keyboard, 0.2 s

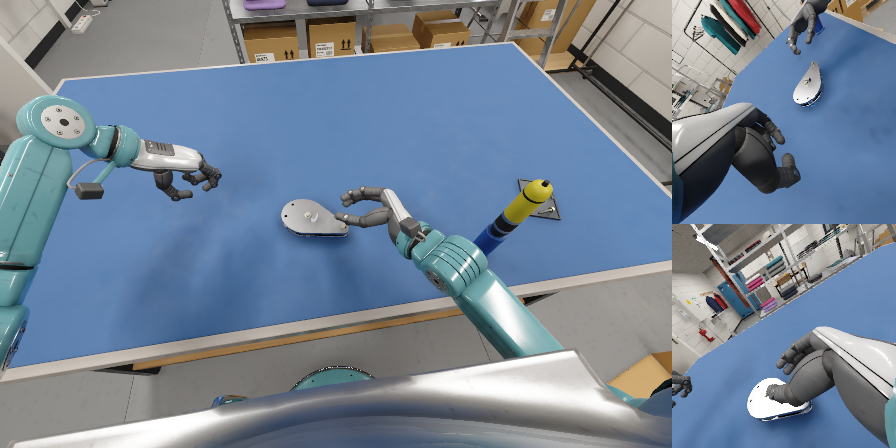R 18 427 304, -91 34 24, 29 11 95, 28, tips 15 25 124, 21 68 126, 4 68 125. L -277 433 343, 0 100 0, -88 0 -48, 9, tips 17 -30 107, 18 -64 108, 7 -44 74. Base. Head -8 58. Camera 1296, 0 85 53, 100 0 0

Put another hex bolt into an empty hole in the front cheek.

R> d39 r25 w13 k5 e1 l6 x2 middle 0 -1 0 L> d10 w2 x1
